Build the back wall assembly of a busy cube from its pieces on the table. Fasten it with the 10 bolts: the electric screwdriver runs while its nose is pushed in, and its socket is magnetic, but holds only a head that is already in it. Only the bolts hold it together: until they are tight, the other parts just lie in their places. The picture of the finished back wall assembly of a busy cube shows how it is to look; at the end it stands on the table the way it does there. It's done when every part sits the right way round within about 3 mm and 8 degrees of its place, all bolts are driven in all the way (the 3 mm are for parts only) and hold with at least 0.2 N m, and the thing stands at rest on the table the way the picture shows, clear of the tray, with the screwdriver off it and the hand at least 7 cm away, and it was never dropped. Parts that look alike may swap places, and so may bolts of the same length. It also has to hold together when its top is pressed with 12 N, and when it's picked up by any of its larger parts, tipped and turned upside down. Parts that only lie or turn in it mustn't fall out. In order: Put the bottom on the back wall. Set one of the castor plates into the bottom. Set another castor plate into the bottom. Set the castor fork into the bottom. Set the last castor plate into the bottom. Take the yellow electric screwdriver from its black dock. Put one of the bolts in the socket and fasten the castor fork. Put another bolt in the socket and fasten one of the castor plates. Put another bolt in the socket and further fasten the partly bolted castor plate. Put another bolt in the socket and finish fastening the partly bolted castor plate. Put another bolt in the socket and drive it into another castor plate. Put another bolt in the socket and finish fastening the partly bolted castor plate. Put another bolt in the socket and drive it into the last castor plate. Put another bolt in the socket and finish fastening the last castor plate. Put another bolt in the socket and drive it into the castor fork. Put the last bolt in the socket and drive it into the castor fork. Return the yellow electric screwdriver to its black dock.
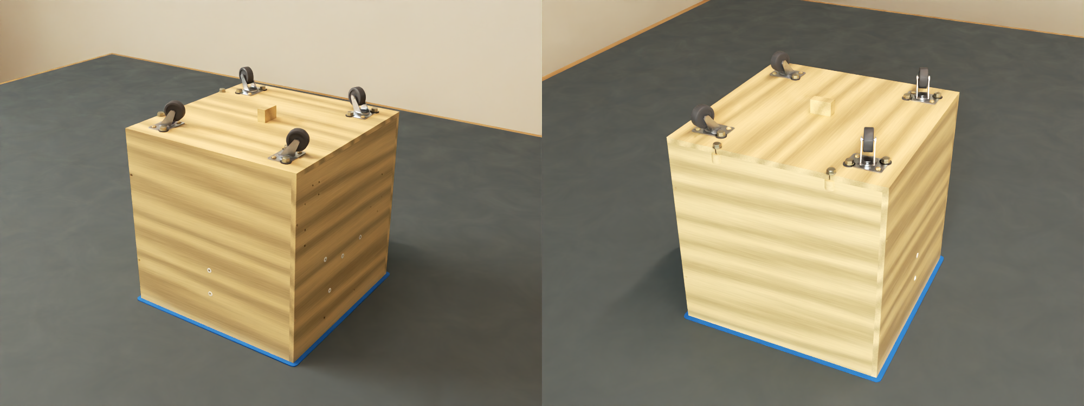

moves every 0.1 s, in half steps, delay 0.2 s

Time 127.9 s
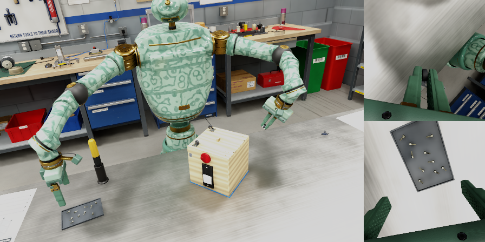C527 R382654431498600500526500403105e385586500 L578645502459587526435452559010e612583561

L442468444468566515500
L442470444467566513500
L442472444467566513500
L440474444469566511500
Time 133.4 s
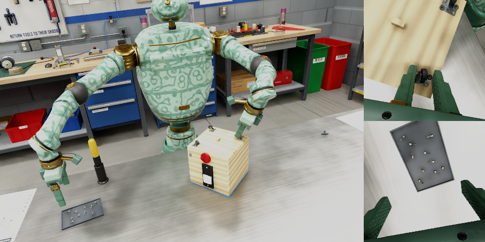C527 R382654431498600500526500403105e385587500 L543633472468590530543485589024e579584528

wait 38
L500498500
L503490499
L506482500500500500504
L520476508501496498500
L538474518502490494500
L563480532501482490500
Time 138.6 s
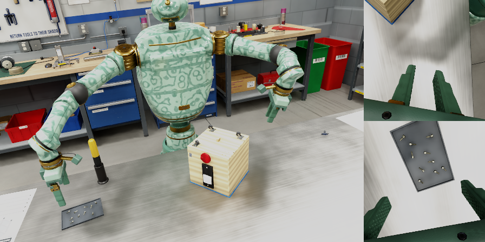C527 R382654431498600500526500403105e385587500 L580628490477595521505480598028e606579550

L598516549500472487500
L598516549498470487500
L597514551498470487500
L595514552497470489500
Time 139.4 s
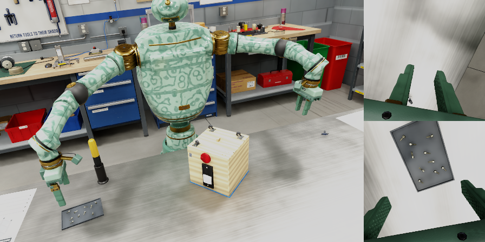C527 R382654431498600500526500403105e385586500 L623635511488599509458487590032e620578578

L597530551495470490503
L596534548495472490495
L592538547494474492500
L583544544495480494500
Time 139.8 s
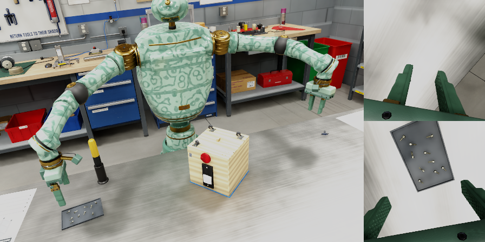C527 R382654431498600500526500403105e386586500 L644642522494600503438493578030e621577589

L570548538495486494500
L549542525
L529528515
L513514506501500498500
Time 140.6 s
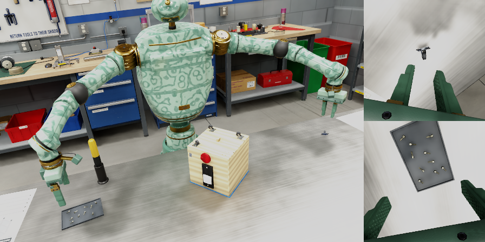C527 R382654431498600500526500403105e386586500 L664654532498600500427499569030e621581589

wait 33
B502500500
B507501499
L500500500 B513501499
B517502499
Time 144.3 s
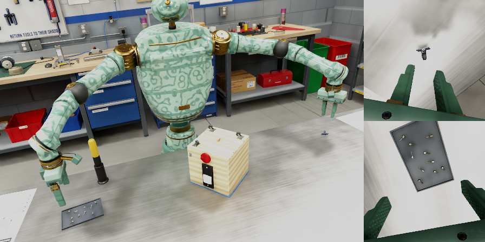C527 R382654430498600499526500403105e386586500 L664654531498600499427499569030e621581589

B519502499
B519502498
B516502498
B512501499
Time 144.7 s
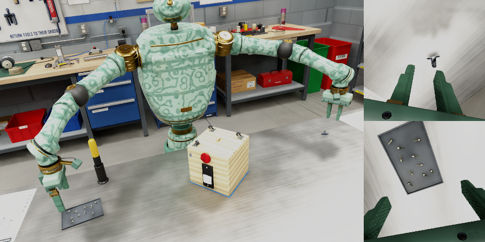C527 R384654423498600500525500403105e388586494 L667654523498600500428499569030e624581582

hold
hold
hold
hold
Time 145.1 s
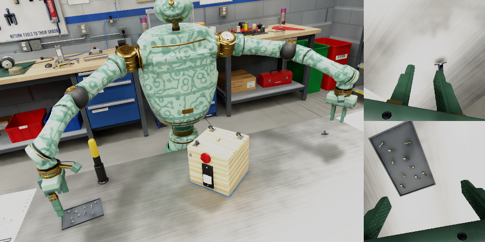C527 R385654420498600500525500403105e389586489 L668654519498600500428499569030e625581577

hold
hold
hold
hold
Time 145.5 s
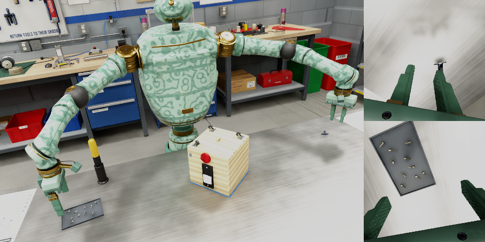C527 R385654420498600500525500403105e389586489 L668654519498600500428499569030e625581577

hold
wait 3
L499502504497498501496
L500512513495492503500
L498526527490484505500
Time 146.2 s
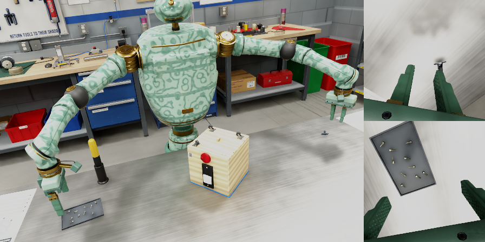C527 R385654420498600500525500403105e389586489 L668654519498600499428499569030e625581577

L495542544484476512500
L494554555479470514500
L495560557479468514500
L497556551481474513503
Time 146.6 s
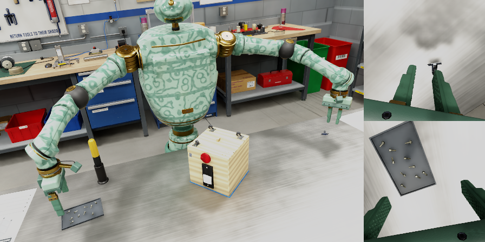C527 R385654420498600500525500403105e389586489 L668661526492599490419500558026e626581583

L499542537486482510500
L500526521492490506496
L500512508
hold
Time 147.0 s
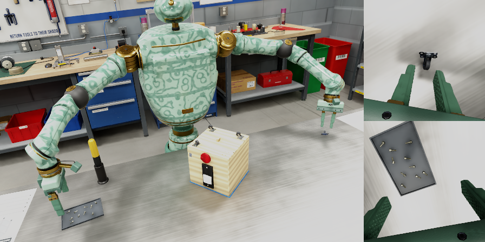C527 R385654420498600500525500403105e389586489 L668672536487596476410499543027e625582590

hold
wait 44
L498502499
L498506499
L496512499
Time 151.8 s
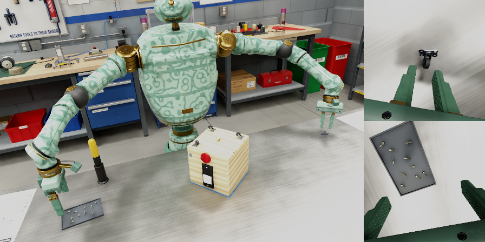C527 R385654420498600500525500403105e389586489 L668673536487596476410499543025e625583590

L496516499
L497516497502500501500
L497516497
L497514497
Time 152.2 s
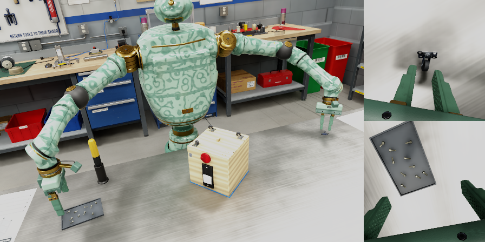C527 R385654420498600500525500403105e389586489 L667676536487596476410498543025e625585589

L499510497
L501506498
hold
hold
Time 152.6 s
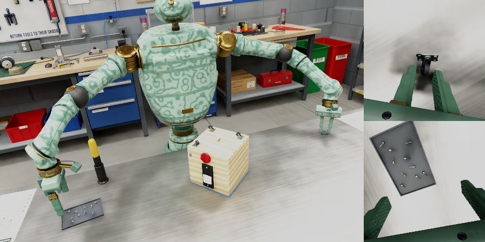C527 R385654420498600500525500403105e389586489 L667679535486596477410498543025e624587587

L499498502500500500475
hold
hold
hold
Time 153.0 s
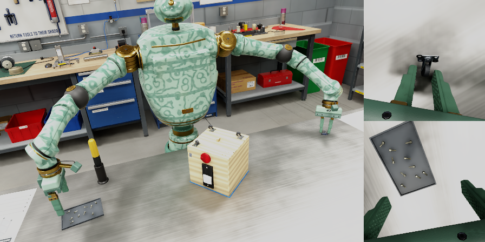C527 R385654420498600500525500403105e389586489 L667679535486596477410498543024e624587587

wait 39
L500498500
L500494500
L500488500503502499500
L500482500511506491500
L501480503522510482500
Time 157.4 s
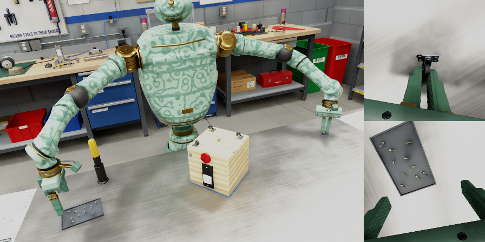C527 R385654420498600500525500403105e389586489 L667679535486596477410498543010e624587587

L501484503538516472500
L501490503552520466500
L503494503560522462500
L504494501562522461500
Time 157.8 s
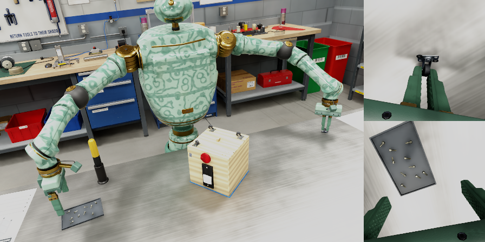C527 R385654420498600500525500403105e389586489 L666675535498600494413501550010e625584587

L504492499564522463500
L503492499560518468500e478532416
L501494498545514476500
L501494496529508486500
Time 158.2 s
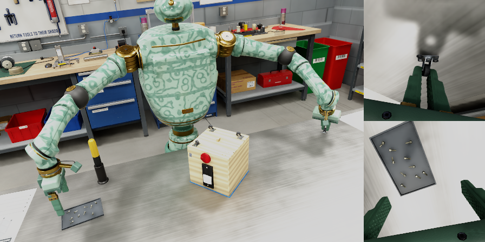C527 R385654420498600500525500403105e389586489 L667675536526590535423498564010e623589575

L500498500514504494500
hold
hold
hold
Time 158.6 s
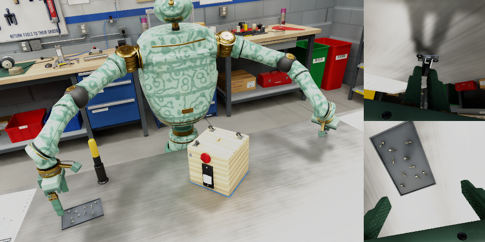C527 R385654420498600500525500403105e389586489 L667674535540575552427492568010e620593564

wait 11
L499500502
L499502502503500499500
L499506502
L499508502503500499500
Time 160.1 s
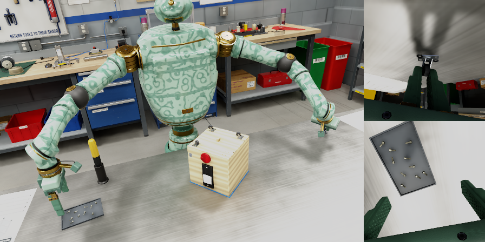C527 R385654420498600500525500403105e389586489 L667674535540575552427491568010e620593564

L499508502503500499500
L499508502
L498508499
L500508500
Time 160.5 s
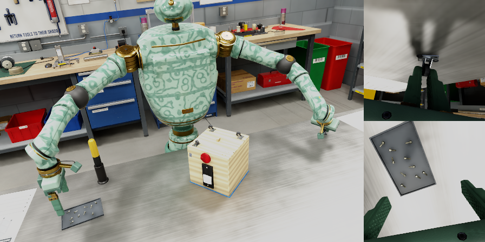C527 R385654420498600500525500403105e389586489 L667676535541574554427491568010e619595562

L499498502
hold
hold
L500500500
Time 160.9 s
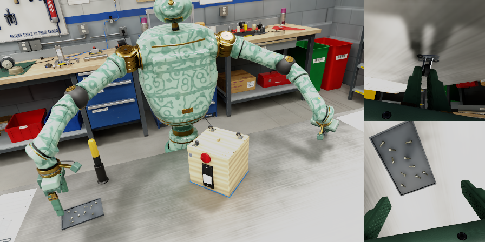C527 R385654420498600500525500403105e389586489 L667677535541574554427491568010e618595562

hold
hold
hold
L500498500500500500515
L500498500500500500513
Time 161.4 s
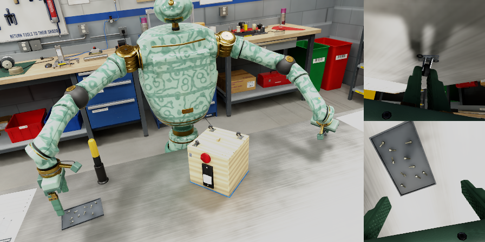C527 R385654420498600500525500403105e389586489 L667677535541574554427491568010e618595562

hold
L499500502
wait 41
L498496499
L497490497
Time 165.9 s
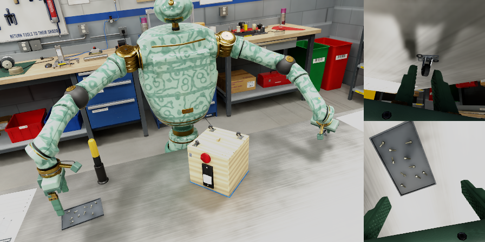C527 R385654420498600500525500403105e389586489 L667677535541574554427491568023e618595562

L495482496499498497500
L494474494497496497500
L494472492491488495500
L495476494480474490500
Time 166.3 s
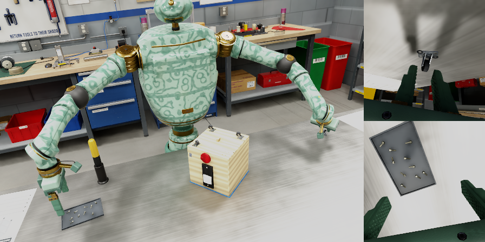C527 R385654420498600500525500403105e389586489 L666674535541574554426492567023e619594563

L497484497470462482500
L498490499463452478500
L499494502461444477500
L501494504460440479500
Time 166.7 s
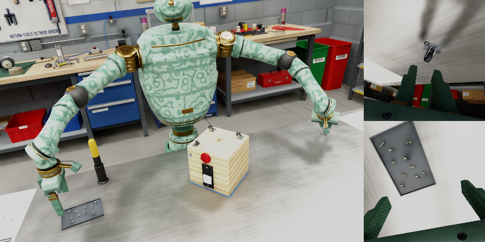C527 R385654420498600500525500403105e389586489 L666669533537579549414510549023e621591566

L501494503460440479500
L499494502462440482500
L499494502463436484500
L499494502465436485500
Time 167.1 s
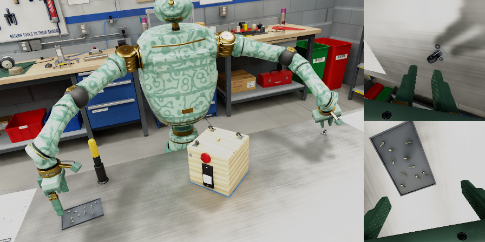C527 R385654420498600500525500403105e389586489 L666667534531586540406533501023e623587572

L501494503467436486504
L501496504468434488500
L503498503469432491500
L503500503471432493500
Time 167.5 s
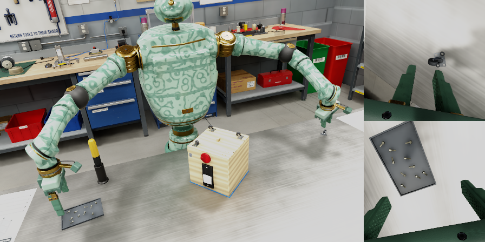C527 R385654420498600500525500403105e389586489 L667666535525592531419537455027e625585577

L503502503471432493500
L499506502472432496500
L497508501475430499503
L500508500477428499500
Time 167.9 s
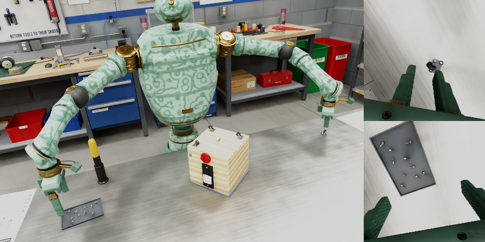C527 R385654420498600500525500403105e389586489 L667666537516597519461524411027e625583582

L501508498479430500494e502492507
L498510499480430502500
L499508497480430504500
L498508499482434505500
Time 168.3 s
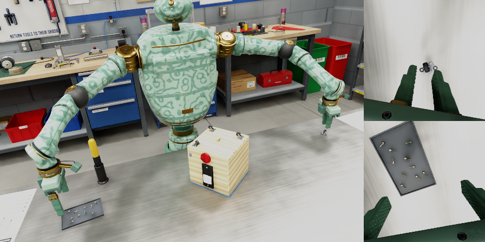C527 R385654420498600500525500403105e389587489 L666669537509599510513509401024e626582584

L498508499486446506500
L498508499492462506500
L500506500495478503500
L500504500497490501500
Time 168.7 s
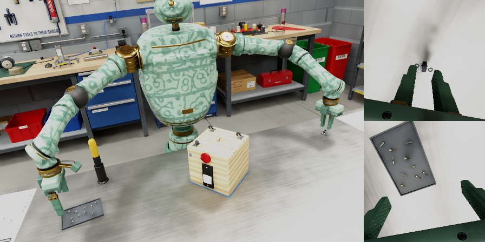C527 R385654420498600500525500403105e389587490 L665671537502600501555499417024e626582585

hold
hold
hold
hold
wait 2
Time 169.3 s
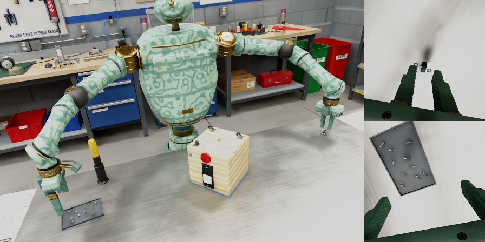C527 R385654420498600500525500403105e389587490 L665672537501600499561499421024e626582585

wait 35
L499502502
L499508502
L499514502
L499518502
L500518500
L498518499
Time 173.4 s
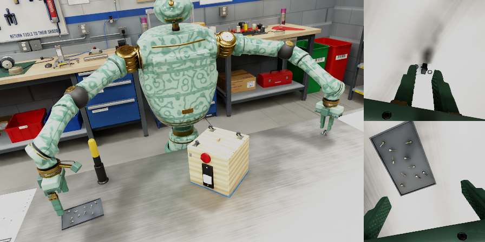C527 R385654420498600500525500403105e389587490 L665674537501600499561499421024e625583585

L498514499
L499510502
hold
hold
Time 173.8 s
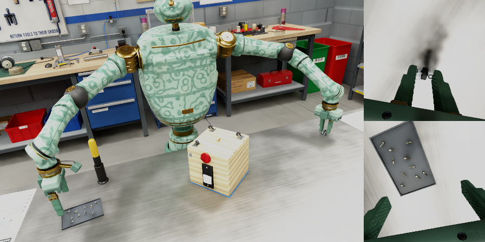C527 R385654420498600500525500403105e389587490 L664678537501600499561499421024e625585583

L500500500500500500476
hold
hold
hold
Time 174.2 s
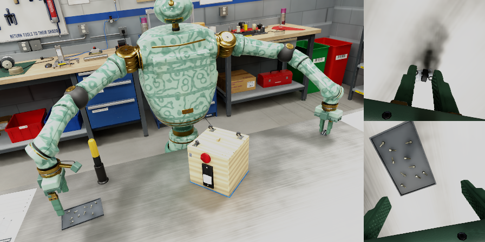C527 R385654420498600500525500403105e389587490 L665678537501600499561499421022e625586583

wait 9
L500494500
L498486499500502500500
L490468493500508500500
L478450485500514500500
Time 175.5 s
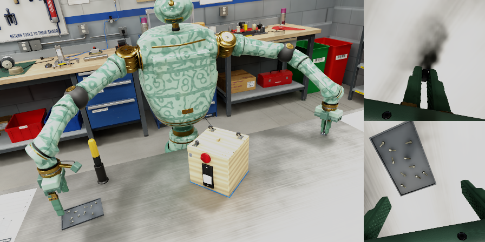C527 R385654420498600500525500403105e389587490 L665678537501600500561499421010e625585583

L461436476500520500500
L446428465500526500500
L434430455501528503500
L427438450501530503500
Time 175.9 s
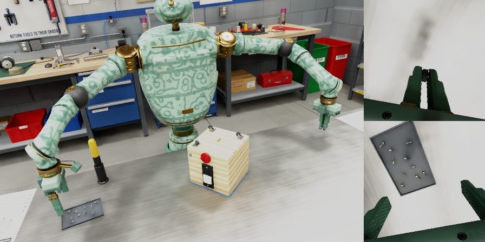C527 R385654420498600500525500403105e389587490 L659666533502600499551498414010e626580587

L422446447501532503500
L418452446501532503500
L417458445500530500500
L414462446500530500500e500498466
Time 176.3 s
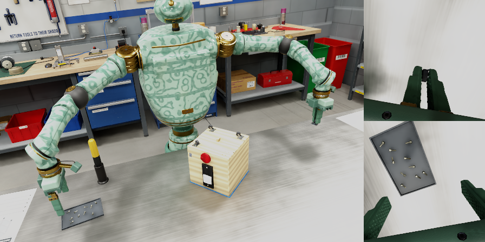C527 R385654420498600500525500403105e389587490 L643653522501600499529499404010e626577588

L413464444499532502500
L411464441501532503500
L409468441502530501500
L411470441500530500500
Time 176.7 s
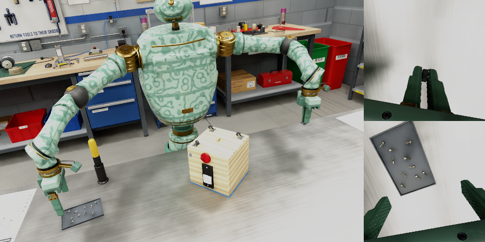C527 R385654420498600500525500403105e389586489 L625645510501600499506499400010e626577581

L412472439499532502500
L414474440499532502500
L413478442500530500500
L411480443500530500500
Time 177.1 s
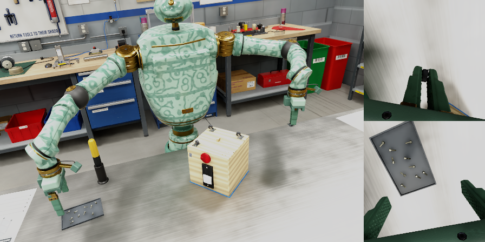C527 R385654420498600500525500403105e389586489 L606639497500600500483500402010e624579567

L413478444500530500500
L413476442499532502500
L413480442497532501500
L409486441498530499500
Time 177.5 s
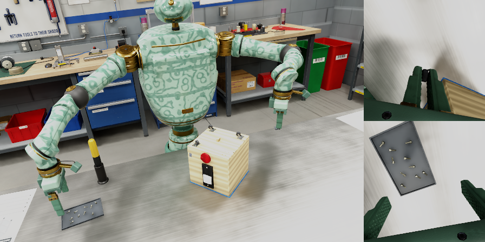C527 R385654420498600500525500403105e389586489 L588634484500600500461500408010e618580550

L409486441500530500500
L410486439499532502500
L412488439497532501500
L409490441498530499500
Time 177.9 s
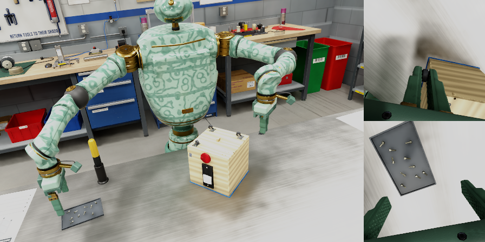C527 R385654420498600500525500403105e389586489 L568631471500600500440500420010e606579533

L410492439498528499500
L413492437497526501500
L418498439497520501500
L421506444497512501500
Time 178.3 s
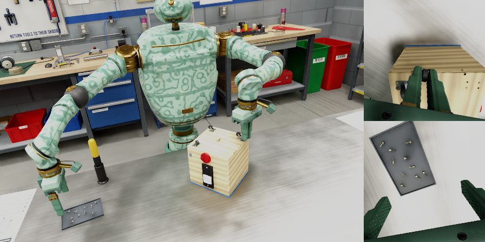C527 R385654420498600500525500403105e389586489 L549629457499600501424500435010e589578518

L436510455498506499500
L455508469
L478504485
L494502494
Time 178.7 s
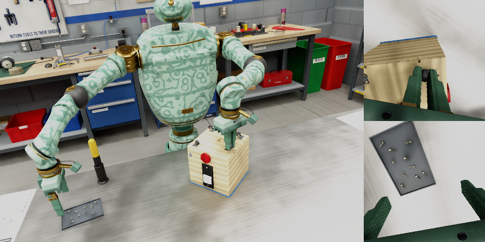C527 R385654420498600500525500403105e389586489 L533630446499600501418500442010e568578509

hold
hold
hold
hold
hold
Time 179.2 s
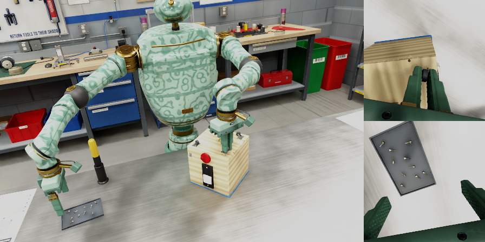C527 R385654420498600500525500403105e389586489 L531631445499600500419499442010e563578508

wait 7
L501500504
L501504504
L499506502
L499506502
L499506502
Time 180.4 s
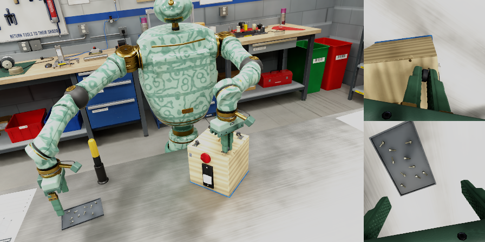C527 R385654420498600500525500403105e389586489 L531632445499600500419499442010e564578508

L501506503
L501506503
L499506502
L499504502
